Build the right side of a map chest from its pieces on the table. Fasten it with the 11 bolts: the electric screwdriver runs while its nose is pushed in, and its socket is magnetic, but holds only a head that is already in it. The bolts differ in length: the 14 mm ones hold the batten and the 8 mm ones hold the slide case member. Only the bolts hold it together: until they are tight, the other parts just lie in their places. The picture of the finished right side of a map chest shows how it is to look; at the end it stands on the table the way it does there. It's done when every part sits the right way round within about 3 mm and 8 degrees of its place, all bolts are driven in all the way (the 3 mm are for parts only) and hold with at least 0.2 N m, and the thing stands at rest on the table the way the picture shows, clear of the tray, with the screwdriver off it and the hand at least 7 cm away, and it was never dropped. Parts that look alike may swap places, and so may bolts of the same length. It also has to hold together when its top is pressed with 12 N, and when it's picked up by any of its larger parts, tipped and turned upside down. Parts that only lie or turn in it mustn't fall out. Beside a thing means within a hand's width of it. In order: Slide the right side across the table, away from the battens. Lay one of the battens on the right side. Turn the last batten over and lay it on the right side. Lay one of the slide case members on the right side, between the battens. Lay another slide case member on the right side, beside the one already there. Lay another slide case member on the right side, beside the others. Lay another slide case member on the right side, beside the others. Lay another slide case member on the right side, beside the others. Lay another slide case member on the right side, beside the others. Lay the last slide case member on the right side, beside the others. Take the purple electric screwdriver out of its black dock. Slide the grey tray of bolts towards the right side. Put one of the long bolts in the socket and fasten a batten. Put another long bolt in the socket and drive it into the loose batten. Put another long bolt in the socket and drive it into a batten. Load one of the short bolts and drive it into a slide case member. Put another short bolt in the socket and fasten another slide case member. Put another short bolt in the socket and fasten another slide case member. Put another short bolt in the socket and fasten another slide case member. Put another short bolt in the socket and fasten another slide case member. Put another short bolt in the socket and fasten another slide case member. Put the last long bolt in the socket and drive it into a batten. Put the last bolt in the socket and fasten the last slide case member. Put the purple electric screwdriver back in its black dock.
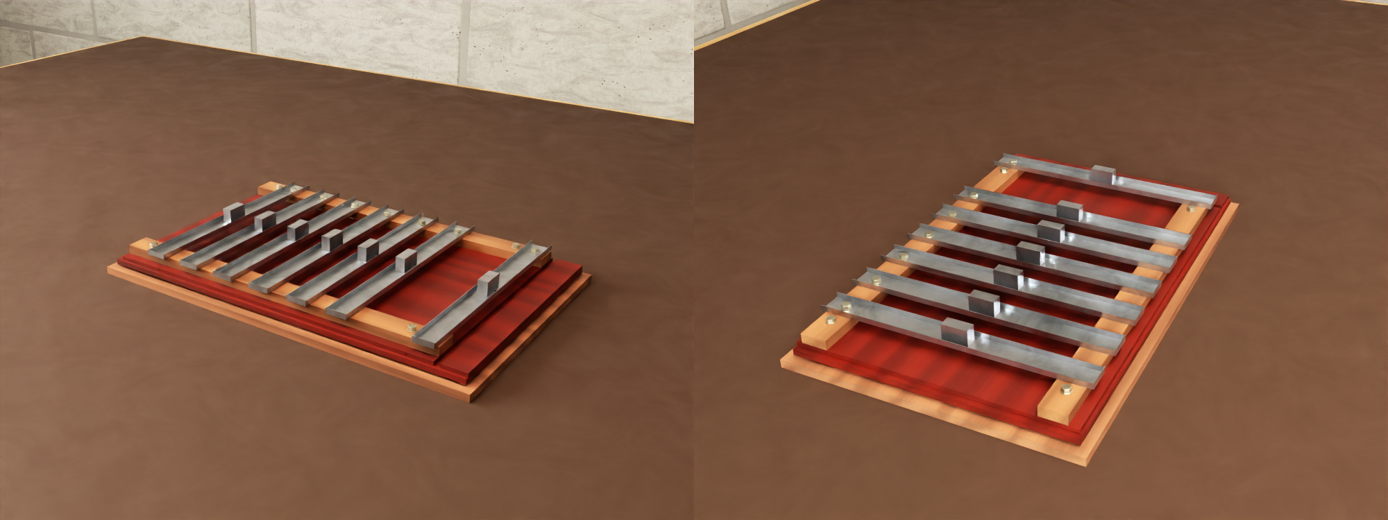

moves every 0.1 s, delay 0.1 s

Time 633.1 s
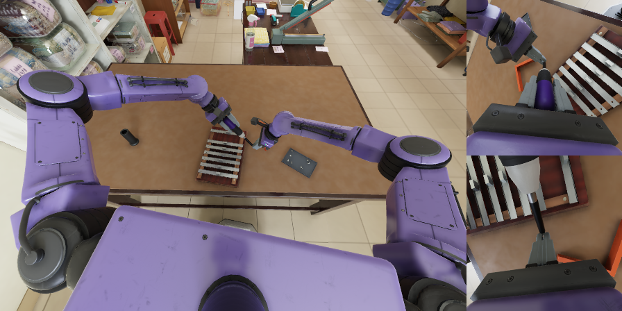C562 R527664352463593509525500597002e598578291 L502635359561578486424553463031e410558316

R502496500
R501497502
R501498503
R499500503
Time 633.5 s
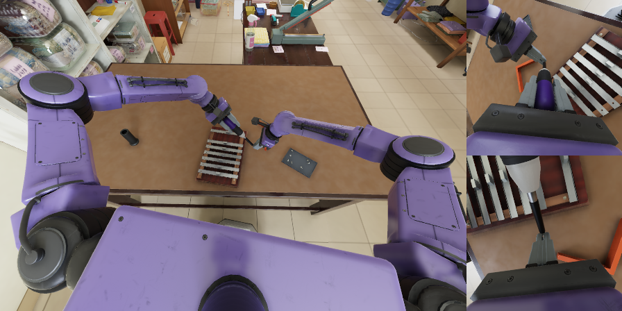C562 R527663352463593509524500597002e599577290 L503635359562577486425554462031e410559316

R498501502
R497501501
R497501499
R498500498e501504499
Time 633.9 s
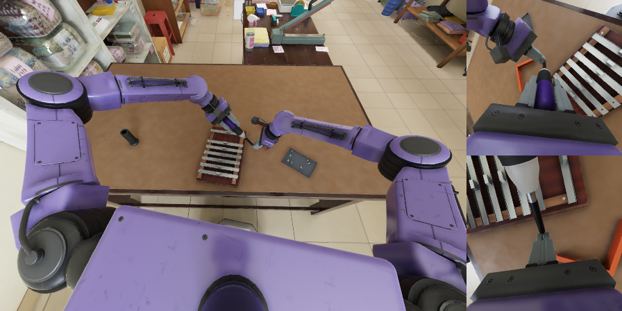C562 R527664353463593509524500597002e598578291 L502635359562578487425554462031e410558316

R499498496
R500498498
R501498499
R500498501 L501500500507507498500
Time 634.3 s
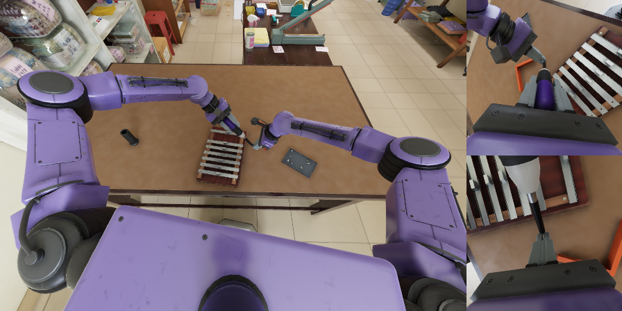C562 R527664352463593509525500597002e599579290 L502635359561578486424553463031e410558316

R499498501 L500500499515518496500
L500500499525530494500
L500500498532539493500e492518498
R499498500 L500500499536544491500
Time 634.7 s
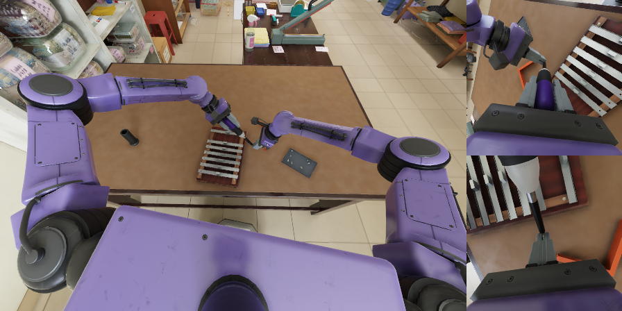C562 R527664352463593509524500597002e598579290 L502635359562577487422560481031e409560316

L500500499537546491500
L500500499535543491500
L501500499531538493500
L501500499521527495500
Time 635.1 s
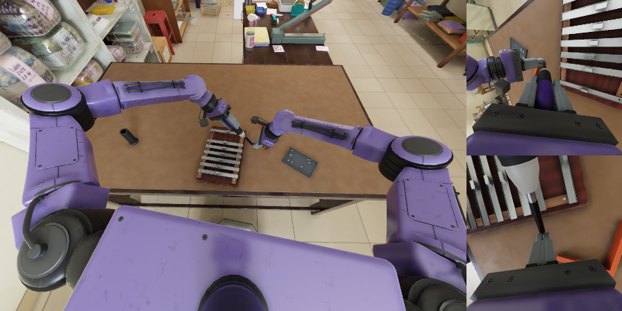C562 R527662352463593509524500597002e599578290 L502633359563576487434562543031e406565315

L501499499512515498500
hold
L500500499
hold
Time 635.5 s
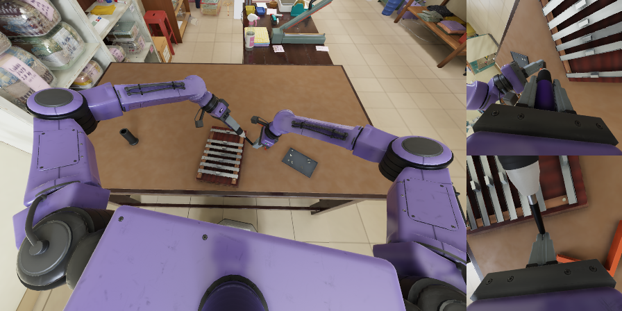C562 R527662353463592509524500597001e599578290 L503634359564576487450553568031e405567315

hold
hold
hold
hold
hold
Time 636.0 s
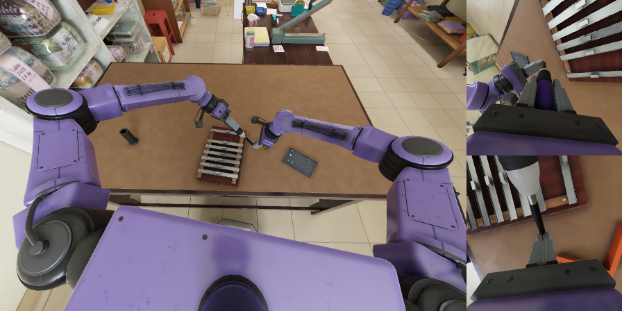C562 R526662353463592509524500597001e599578290 L502634359564576487450554568031e405567315

hold
hold
hold
hold
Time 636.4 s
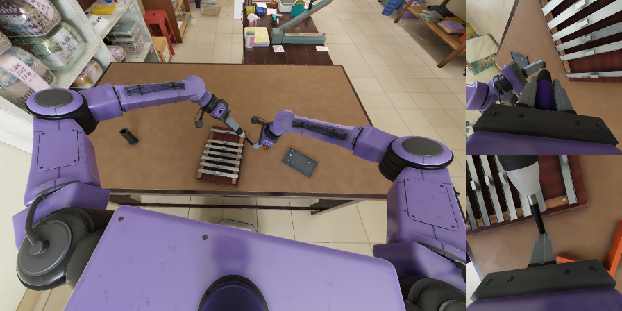C562 R527662353463592509524500597000e599578290 L502634358564576487450553568031e405567315

hold
hold
R500500499500500500514
R500500499500500500511
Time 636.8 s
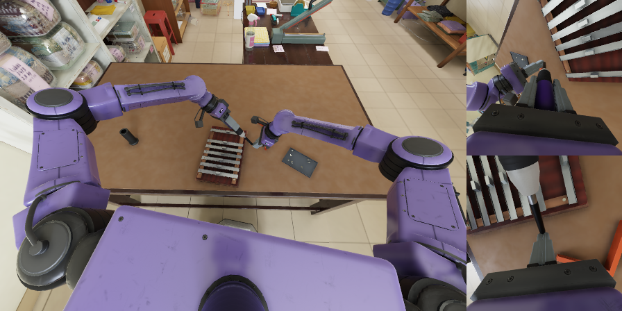C562 R527662353463592509524500597000e599578290 L502634359563576487450553568031e405567315

hold
R500500500
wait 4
R500500499 L499498499
R502502499 L498496500
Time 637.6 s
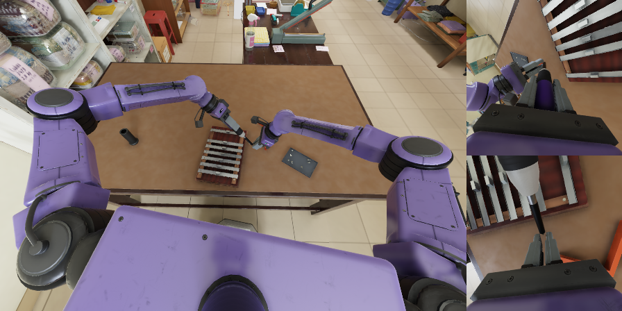C562 R527662353463592509524500597011e599578290 L502634358563576487450553568031e405567315

R504505498 L495493501
R506507498 L489489505500500503500
R505506499500500501495 L483485510501500506500e497491498
R499503502501501502500 L475483517503500512500
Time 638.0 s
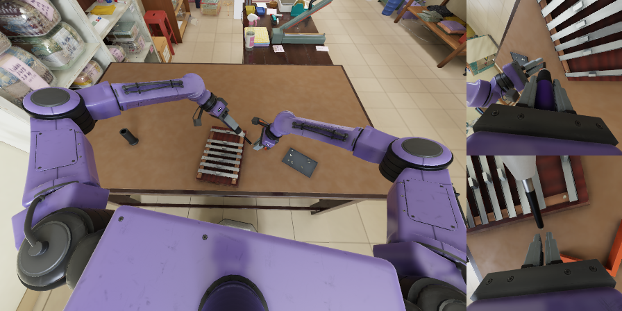C562 R528664352463592509524500597010e599578290 L500632359562577487449553568031e405566315

R491499507502502504500 L470483522504500516500
R479495514504504508500 L468485526505500521500
R469491522505506512500 L468487529506500524500
R459487529507507517500e486518505 L469488530507500525500
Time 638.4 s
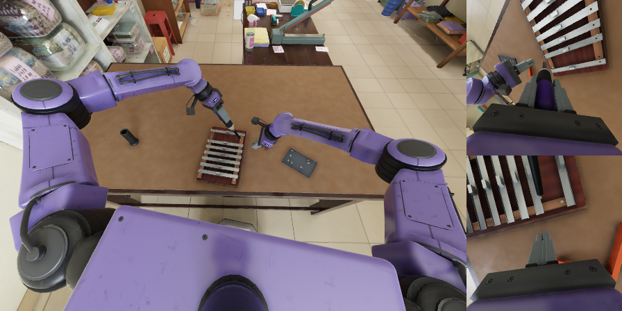C562 R524664355458590512527499596002e598580290 L491628366547588490441540570031e406561315

R453485535508508520500 L469490530507500526500
R448483537509509522500 L469493529507500525500
R447483537509509523500e473529504 L471496527506500524500
R449485535508508522500 L476501524505500521500e524493507
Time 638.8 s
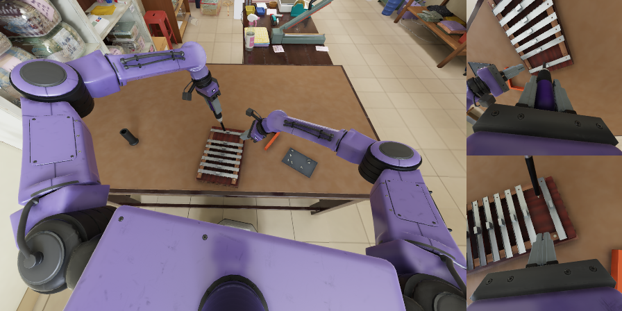C562 R509659366442578523535498594002e592586292 L481625376520598497433516572031e413553317

R453489533507507520500 L482505519504500516500
R463495527506506516500 L489508513503500511500
R472500521504505512500 L493507508
R484504512503503508500
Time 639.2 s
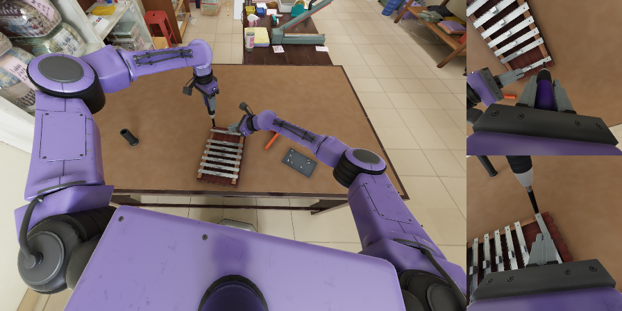C562 R495657376429562533542500591002e582596293 L475627382503600501431501573031e420552319

R492505506 L498501501
hold
R499502501
L500499500500500501500
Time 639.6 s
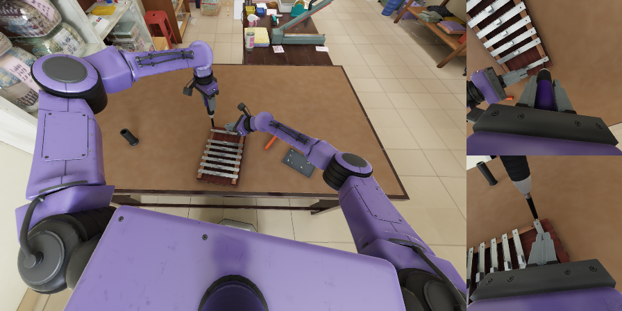C562 R492658378426558535544501590002e577600293 L475628382502600502431500573031e421553319

hold
hold
hold
hold
hold
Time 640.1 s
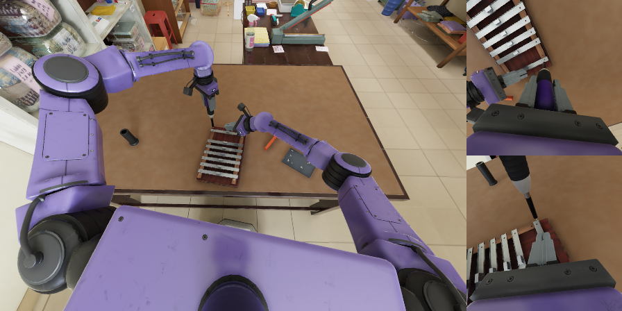C562 R492658379426558535544500590002e577600293 L475628383501600502431499573031e421553319

hold
hold
hold
hold
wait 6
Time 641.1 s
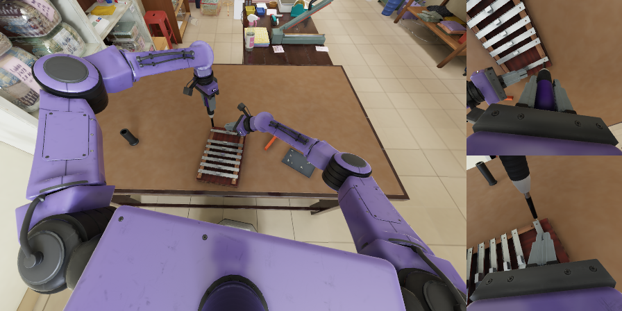C562 R492658379426558535544500590002e577600293 L475628383501600502431500573031e421553319

hold
hold
hold
hold
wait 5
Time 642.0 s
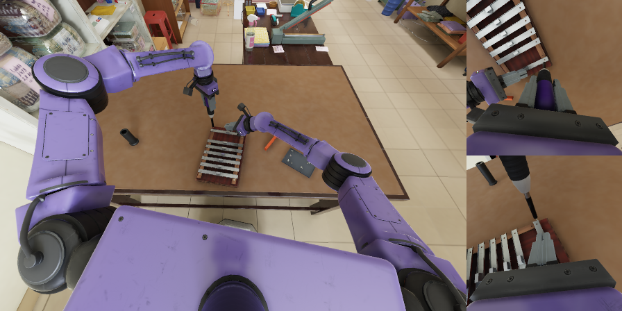C562 R492658379426558535544500590002e577600293 L475628383501600502431500573031e421553319

hold
hold
hold
hold
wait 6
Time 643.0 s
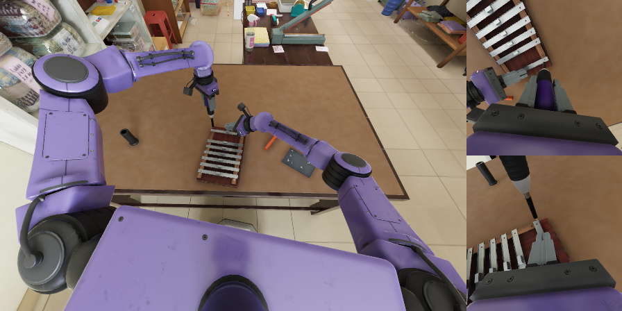C562 R492658379426558535544500590002e577600293 L475628383501600502431500573031e421553319

L500499499
R500501500 L500500499
R500503500 L500502499
R499507500 L499506498
R499510500 L498509497
R498510500 L498510497
R499509500 L497510498
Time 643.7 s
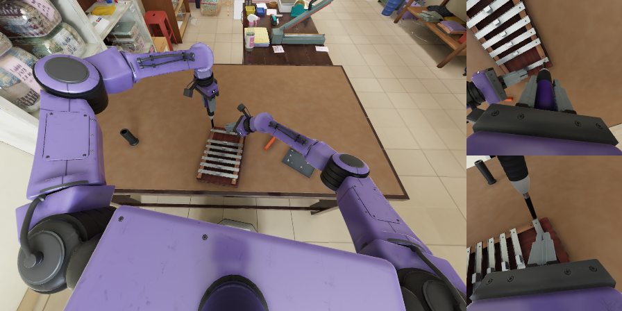C562 R492660379426558535544500590002e575601292 L474630382501600502431500573031e421553319

R499507500 L498509499
R500507500 L499507499
L500505500
R499503499 L500503500
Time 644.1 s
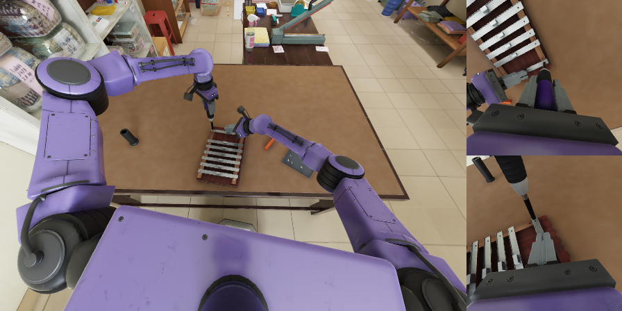C562 R491663379426558535544500590002e574603292 L474633382501600502431500573031e421554320

hold
hold
hold
hold
hold
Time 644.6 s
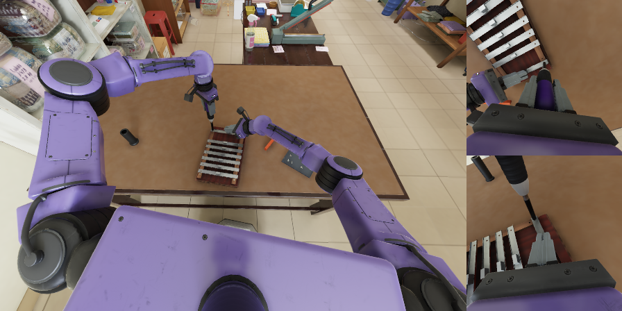C562 R491664379426558535544500590002e573603292 L474634382501600502431500573031e421555320

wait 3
R501501500 L500500500
R501502500 L501501499
L501503499
L501503499
R500502500500500500500 L500503500
L500504500
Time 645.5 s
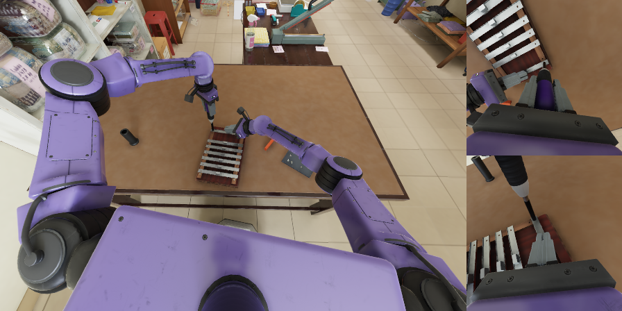C562 R491664379426557536544500590002e573604292 L474635382501600502431499573031e421555320

L500505500
hold
hold
L499504500
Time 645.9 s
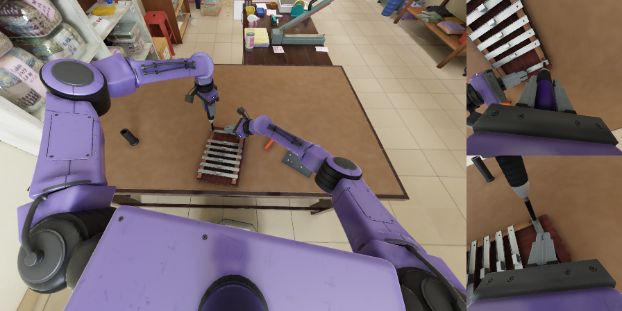C562 R491664379426557536544500590002e573604292 L474635382501600502431499573031e421555320

hold
L499504500
hold
hold
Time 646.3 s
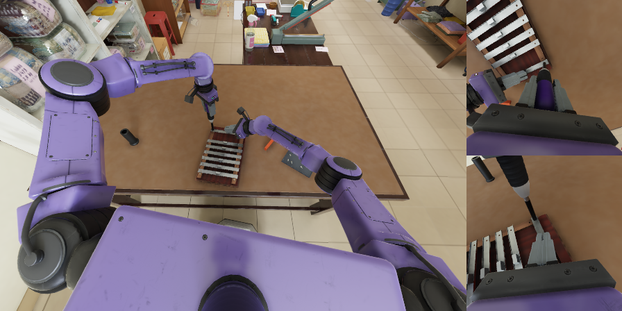C562 R491664379426557536544500590002e573604292 L474635382501600503431499573031e421555320

hold
hold
L500505500
hold
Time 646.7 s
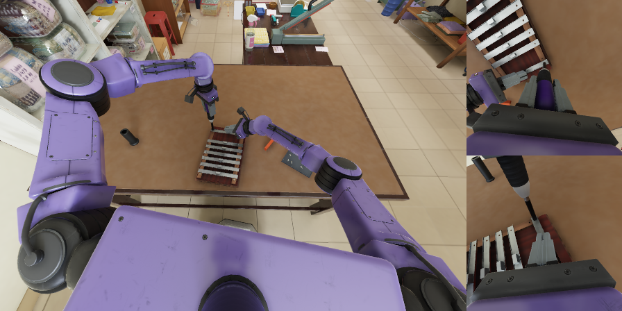C562 R491664379426557536544500590002e573604292 L474635382501600502431499573031e421555320

hold
hold
L499505499
hold
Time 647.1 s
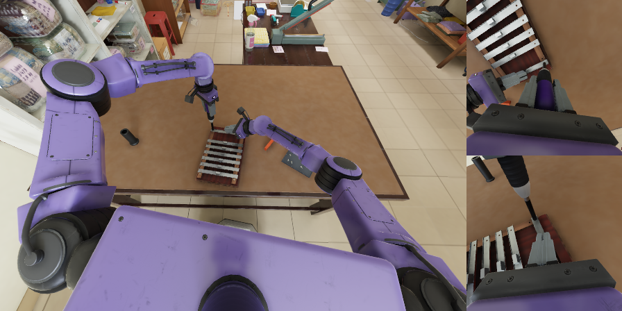C562 R491664379426557536544500590002e573604292 L474635382501600502431499573031e421555321

L499506499
hold
hold
hold
